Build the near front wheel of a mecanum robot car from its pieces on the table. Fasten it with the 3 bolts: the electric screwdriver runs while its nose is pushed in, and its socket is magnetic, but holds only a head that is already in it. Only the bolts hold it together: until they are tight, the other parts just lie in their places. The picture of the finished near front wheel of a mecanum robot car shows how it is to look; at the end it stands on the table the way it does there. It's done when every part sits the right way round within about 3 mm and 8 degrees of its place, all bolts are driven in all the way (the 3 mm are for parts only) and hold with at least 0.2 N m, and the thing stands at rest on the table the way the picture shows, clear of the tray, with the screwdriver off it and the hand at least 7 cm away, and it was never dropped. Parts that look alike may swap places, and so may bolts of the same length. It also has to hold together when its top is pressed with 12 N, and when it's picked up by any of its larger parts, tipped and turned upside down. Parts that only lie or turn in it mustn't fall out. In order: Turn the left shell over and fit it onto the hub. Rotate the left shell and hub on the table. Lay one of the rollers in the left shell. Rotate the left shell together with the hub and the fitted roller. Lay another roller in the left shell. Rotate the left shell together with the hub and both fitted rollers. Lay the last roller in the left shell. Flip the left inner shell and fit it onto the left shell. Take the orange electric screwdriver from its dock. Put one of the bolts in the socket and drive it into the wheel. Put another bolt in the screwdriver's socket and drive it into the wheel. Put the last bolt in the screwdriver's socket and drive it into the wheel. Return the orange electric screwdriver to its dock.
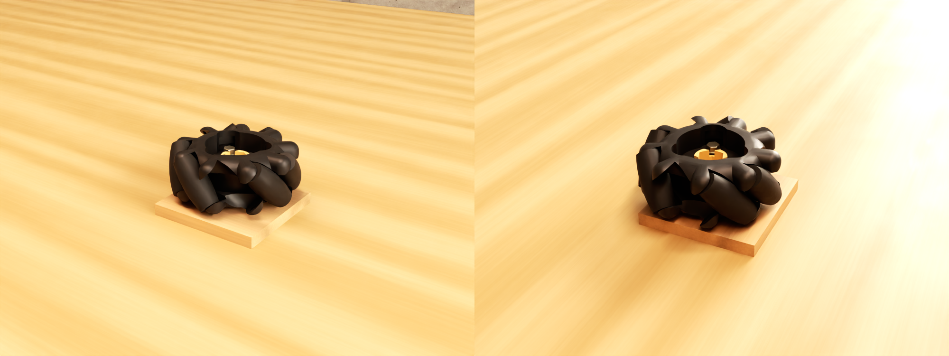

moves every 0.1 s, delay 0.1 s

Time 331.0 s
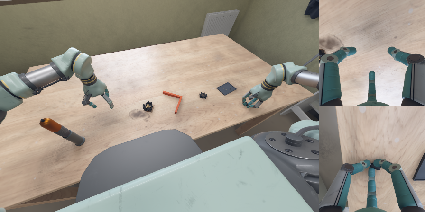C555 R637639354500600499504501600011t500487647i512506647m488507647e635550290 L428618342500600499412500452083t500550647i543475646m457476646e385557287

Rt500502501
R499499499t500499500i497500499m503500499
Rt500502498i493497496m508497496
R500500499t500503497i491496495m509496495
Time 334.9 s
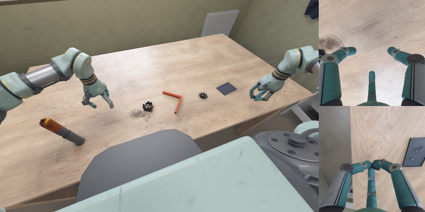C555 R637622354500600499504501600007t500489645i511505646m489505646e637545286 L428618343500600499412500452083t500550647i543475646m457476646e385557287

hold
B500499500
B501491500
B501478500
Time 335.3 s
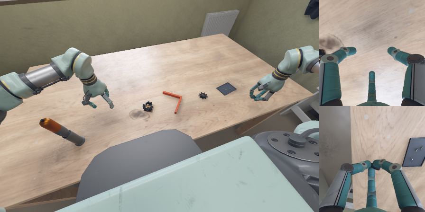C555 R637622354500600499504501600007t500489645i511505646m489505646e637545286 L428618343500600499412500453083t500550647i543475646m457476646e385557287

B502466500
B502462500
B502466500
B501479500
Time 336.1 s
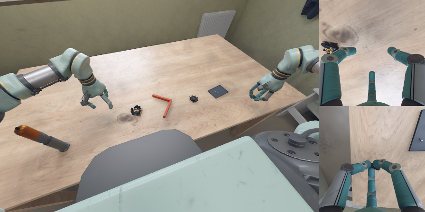C555 R630622350500600500503500600007t500489645i511505646m489505646e632546282 L421619337500600499412500452083t500550647i543475646m457476646e379558281

hold
hold
hold
hold
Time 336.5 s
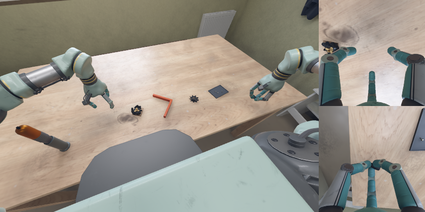C555 R635622352500600499504501600007t500489645i511505646m489505646e634545283 L426618340500600499412499452083t500550647i543475646m457476646e383557284

hold
hold
hold
hold
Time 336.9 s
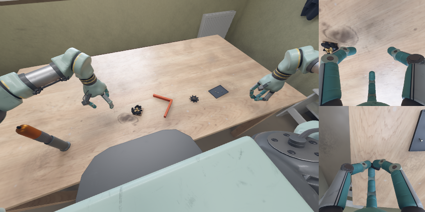C555 R635622352500600499504501600007t500489645i511505646m489505646e635545283 L426618340500600499412500452083t500550647i543475646m457476646e383557284

hold
hold
hold
hold
hold
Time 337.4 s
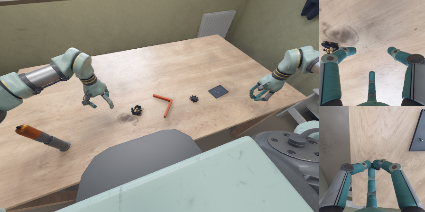C555 R635622352500600499504501600007t500489645i511505646m489505646e635545283 L426618340500600499412500452083t500550647i543475646m457476646e383557284

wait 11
Ri490499496
hold
hold
Rt500500499
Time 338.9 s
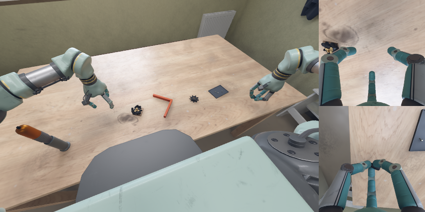C555 R635622352500600499504501600007t500489645i511505646m489505646e635545283 L426618340500600499412500452083t500550647i543475646m457476646e383557284

hold
hold
hold
Rt500503499i492496496m509496496
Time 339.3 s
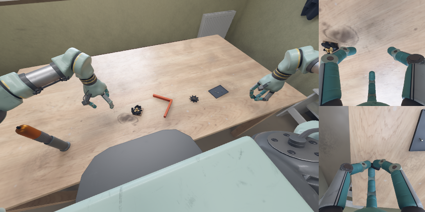C555 R635622352500600499504501600008t500489645i511505646m489505646e635545283 L426618340500600499412500452083t500550647i543475646m457476646e383557284

hold
hold
Rm509497495
Ri491498496
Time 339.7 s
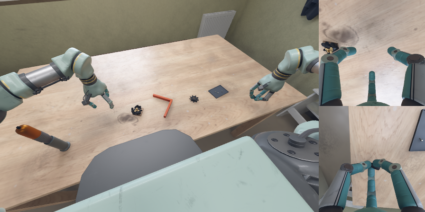C555 R635622352500600499504501600007t500490645i511504646m489504647e635545283 L426618340500600499412500452083t500550647i543475646m457476646e383557284

hold
hold
hold
hold
R498498499500498500500m509498496
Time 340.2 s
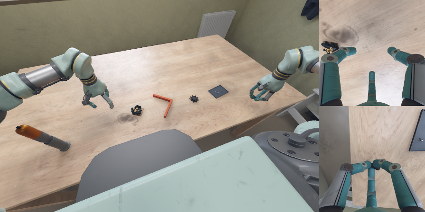C555 R635622352500600499504501600007t500490645i511505646m489504646e635545283 L426618340500600499412500452083t500550647i543475646m457476646e383557284

R495498498500496501500
R490497498500491502500
R484497497500485503500
R478497497500478504500
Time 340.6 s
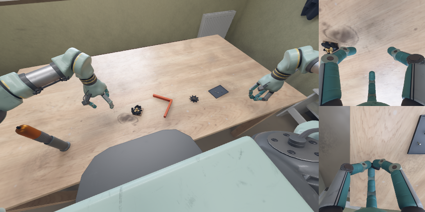C555 R633622351499600499498501600007t500490644i511505646m489505646e635545283 L426618340500600499412500452083t500550647i543475646m457476646e383557284

R473496497500472505500
R470496497500469506500
R468496496500468506500
R468497496500468506500i490499495
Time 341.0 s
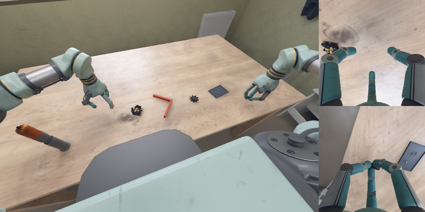C555 R624621351493600498467500594007t500490644i511505646m489505646e635545283 L426618340500600499412500452083t500550647i543475646m457476646e383557284

R469497495501467507500
R469497496502467507500
R469496496502468508500i491498496m510498495
R468496496503468508500
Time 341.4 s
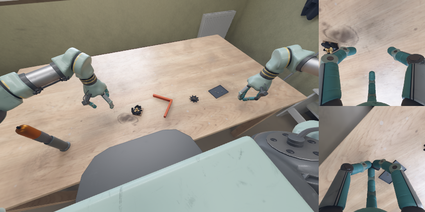C555 R614621350487599495435495575007t500490644i511505646m489505646e634546284 L426618340500600499412500452083t500550647i543475646m457476646e383557284

R468496496503468508500
R468496496504468508500
R469497496505468508500
R469497496505468508500
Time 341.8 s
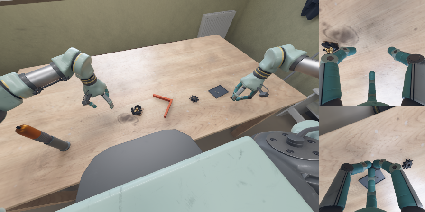C555 R603620349480598493413486546007t500490644i511505646m489505646e634547286 L426618340500600499412500452083t500550647i543475646m457476646e383557284

R469497496506468508500
R468497497506469509500
R468497497507469509500
R467498497507469509500
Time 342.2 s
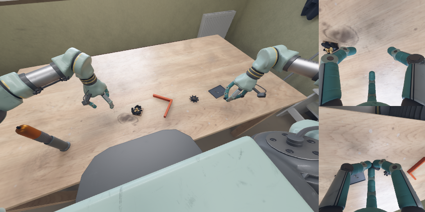C555 R593619348474596491404475511007t500490644i511505646m489505646e633548288 L426618340500600499412500452083t500550647i543475646m457476646e383557284

R468498496508469509500
R468498496508469509500
R468498496508469510500t500501499
R468498496509469510500
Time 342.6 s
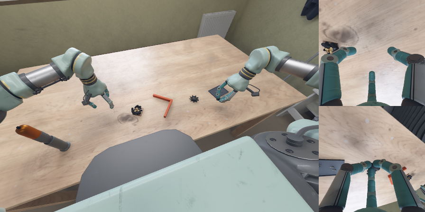C555 R582619347468594489410466474007t500490644i511505646m489505646e632550291 L426618340500600499412500452083t500550647i543475646m457476646e383557284

R468498496510470510500
R468498496510470510500t500501500m510499495
R468499496511471510500
R469499496511471510500
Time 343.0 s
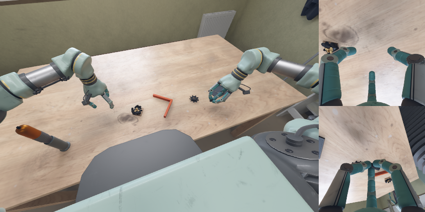C555 R571619346461591486429461441007t500490644i511505646m489505646e630553294 L426618340500600499412500452083t500550647i543475646m457476646e383556284

R469499495512471511500
R469499495512471511500
R469499496513471511500
R469499496513472511500e491508514
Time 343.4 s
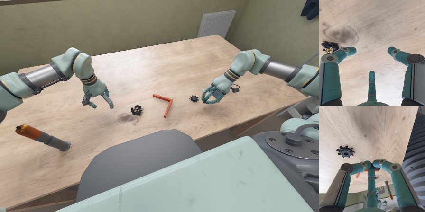C555 R561619345455588484458464417007t500490645i511505646m489505646e629556297 L426618340500600499412500452083t500550647i543475646m457476646e383556284

R469499496514472511500
R468500496514472512500
R468500496514472512500
R468501496515473512500
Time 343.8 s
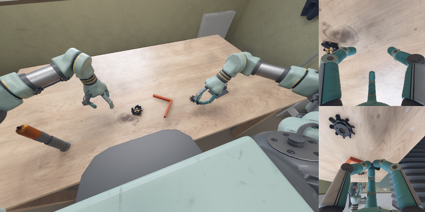C555 R550619344450584482492475404007t500490645i511505646m489505646e626559301 L426618340500600499412500452083t500550647i543475646m457476646e383557284

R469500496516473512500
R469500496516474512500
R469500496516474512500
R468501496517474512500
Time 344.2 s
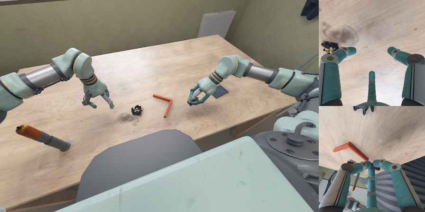C555 R540620343444580480525493403007t500490645i511505646m489505646e623562305 L426618340500600499412500452083t500550647i543475646m457476646e383557284

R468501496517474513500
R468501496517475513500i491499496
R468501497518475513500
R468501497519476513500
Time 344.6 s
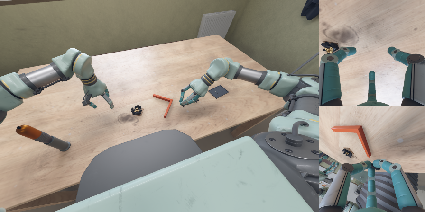C555 R529621342439576477552517416007t500490645i511505646m489505646e619567309 L426618340500600499412500452083t500550647i543475646m457476646e383557284

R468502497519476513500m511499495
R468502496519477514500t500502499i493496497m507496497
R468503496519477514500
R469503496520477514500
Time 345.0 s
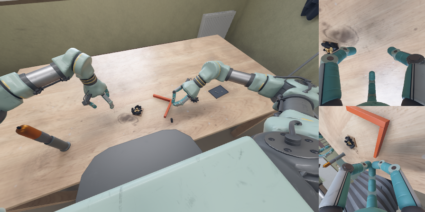C555 R519622341434571476568542439000t500491644i507504644m494504644e614572313 L426618340500600499412500452083t500550647i543475646m457476646e383557284

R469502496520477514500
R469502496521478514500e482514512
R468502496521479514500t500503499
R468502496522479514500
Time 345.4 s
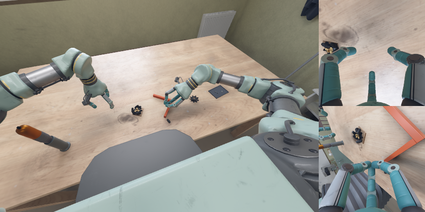C555 R508623340429566474571564471000t500490644i507503645m494503644e609578316 L426618340500600499412500452083t500550647i543475646m457476646e383557284

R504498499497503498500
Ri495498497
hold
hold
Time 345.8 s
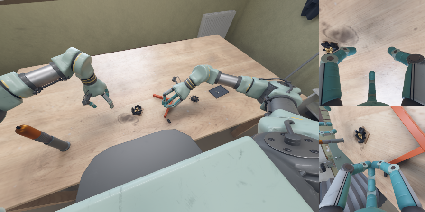C555 R508622340429566474571566473000t500491645i507503645m494503644e608578317 L427618339500600499412500452083t500550647i543475646m457476646e384556284

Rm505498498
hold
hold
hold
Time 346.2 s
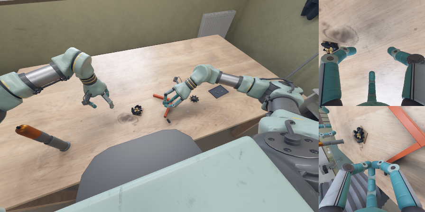C555 R508622340429566474571564471000t500491645i506503644m494503645e608577317 L426618340500600499412500452083t500550647i543475646m457476646e383556284

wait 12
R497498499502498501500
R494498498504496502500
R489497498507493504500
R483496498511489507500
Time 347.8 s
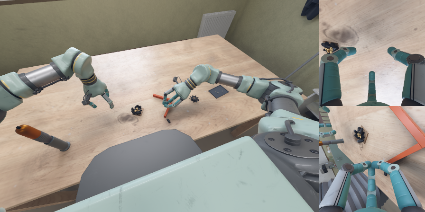C555 R507622340429566473571566473000t500491645i507503644m494503645e608578317 L426618340500600499412500452083t500550647i543475646m457476646e383556284

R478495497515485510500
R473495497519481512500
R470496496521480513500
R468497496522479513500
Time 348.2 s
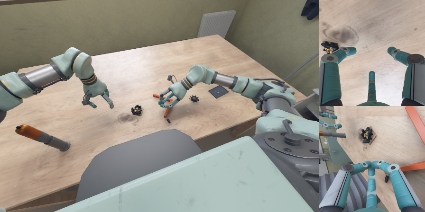C555 R501621339427563472566575495000t500491645i507503644m494503645e604580319 L426618340500600499412500452083t500550647i543475646m457476646e383556284

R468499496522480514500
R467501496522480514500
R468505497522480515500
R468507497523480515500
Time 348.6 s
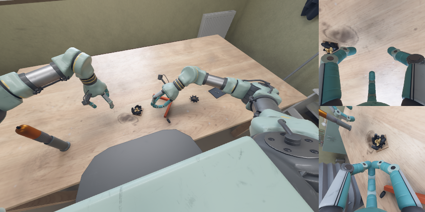C555 R490621339425558469551581529000t500491645i507503644m494503645e597585322 L426618340500600499412500452083t500550647i543475646m457476646e384556284

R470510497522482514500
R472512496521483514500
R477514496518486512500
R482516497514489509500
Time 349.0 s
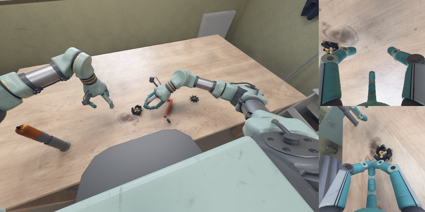C555 R480624338422553467528577558000t500491645i507503644m494503645e588591324 L426618340500600499412500452083t500550647i543475646m457476646e384556284

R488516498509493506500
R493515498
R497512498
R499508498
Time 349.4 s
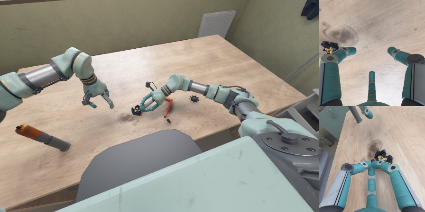C555 R475630337421551465515571569000t500491645i507503644m494503645e584595324 L427618339500600499412500452083t500550647i543475646m457476646e384556284

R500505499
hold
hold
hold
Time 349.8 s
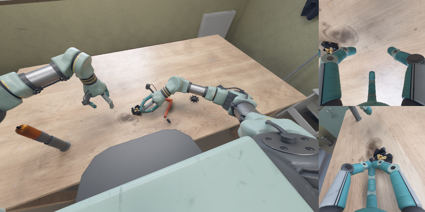C555 R475633337421551465515570569000t500491645i507503644m494503645e583597323 L426618339500600499412500452083t500550647i543475646m457476646e384556284

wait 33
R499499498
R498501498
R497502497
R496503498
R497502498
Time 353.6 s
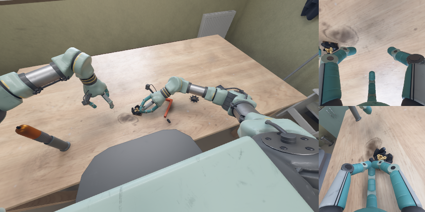C555 R475633337421551465515571569000t500491645i507503644m494503645e583597323 L426618340500600499412500452083t500550647i543475646m457476646e384556284

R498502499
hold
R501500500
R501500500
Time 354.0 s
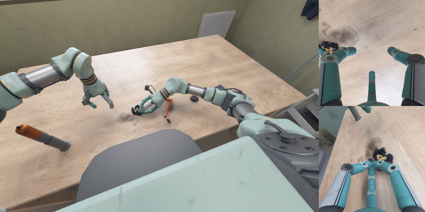C555 R474634337421551465515571569000t500491645i507503644m494503645e582598323 L427618340500600499412500452083t500550647i543475646m457476646e384556284

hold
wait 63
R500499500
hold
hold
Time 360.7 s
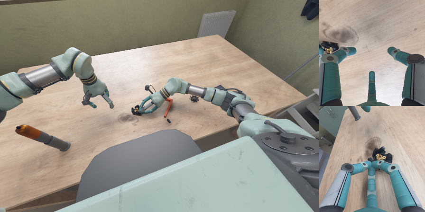C555 R474635337421551465515570569000t500491645i507503644m494503645e582598323 L426618340500600499412500452083t500550647i543475646m457476646e384556284

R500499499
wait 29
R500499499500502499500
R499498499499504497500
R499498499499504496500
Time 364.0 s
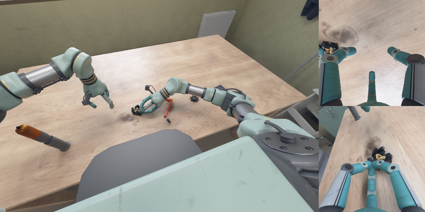C555 R474635337421551465515571569000t500491645i507503644m494503645e582598323 L426618340500600499412500452083t500550647i543475646m457476646e384556284

R499498499499503497500
Rt500501499i496499498m503499498
Rt500497501i502502500m498502500
Rt500493502i507505502m492505502
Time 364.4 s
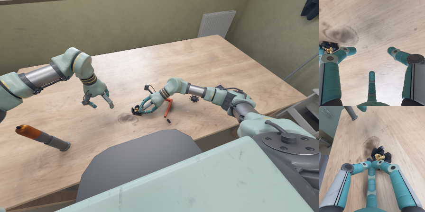C555 R474635337422553468520571568000t500491645i507503644m494503645e582597324 L426618340500600499412500452083t500550647i543475646m457476646e384556284

Rt500492502i509506502m491506502
Ri509506502
Ri507505501m495504501
Ri505504501m498501500
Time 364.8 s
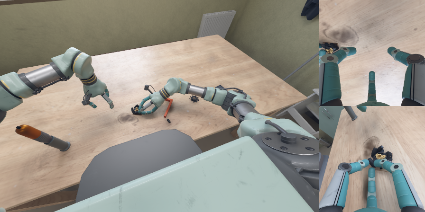C555 R474635337422553468520571568016t500483647i514508646m486508646e582597324 L426618340500600499412500452083t500550647i543475646m457476646e384556284

Ri504503501
hold
Ri502501501
Ri501501501
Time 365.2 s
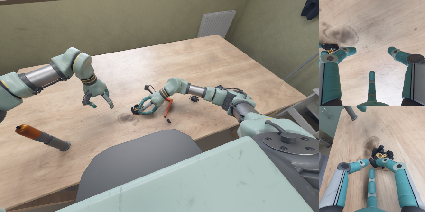C555 R474635337422553468520571568022t500482647i518510646m484509646e582597324 L426618340500600499412500452083t500550647i543475646m457476646e384556284

Ri500500501
Ri499500501
hold
Ri498500500
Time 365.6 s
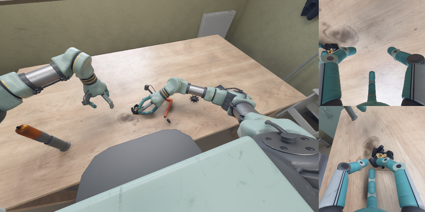C555 R474635338422553468520571568022t500482647i518510647m484509646e582597324 L426618340500600499412500452083t500550647i543475646m457476646e384556284

Ri498499500
Ri498499499
Ri497499499
hold
hold
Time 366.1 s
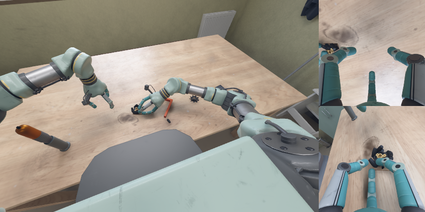C555 R474635338422553468520571568021t500482647i517509647m484509646e582597324 L426618340500600499412500452083t500550647i543475646m457476646e384556284

Ri497500499
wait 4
Ri497499499
hold
hold
Ri498500499
R500498499i501500500
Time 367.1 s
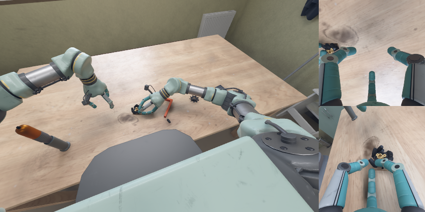C555 R474635337422553468520571568019t500482647i514509646m484509646e582597324 L426618339500600499412500452083t500550647i543475646m457476646e384556284

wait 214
R502497500
R503495501
R506491502
R508488502
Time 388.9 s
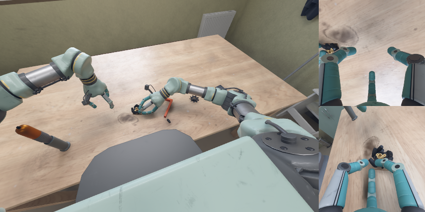C555 R474634338422553468520571568019t500482647i515508646m484509646e583597324 L426618340500600499412500452083t500550647i543475646m457476646e384556284

R510484503
R512481503
R512476503500500499500
R512472501499500497500t500495500i505503500m496503500
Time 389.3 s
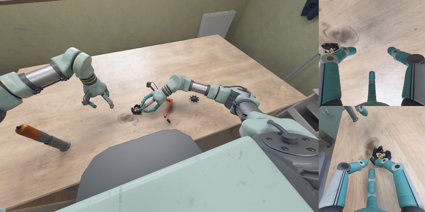C555 R477630339422553468520571568019t500482647i515508646m484509646e585594324 L426618339500600499412500452083t500550647i543475646m457476646e384556284

R514471499497499491500t500488500i511507500m490506500
R518475495495499484500
R521482491492499476500
R523489488490500470500
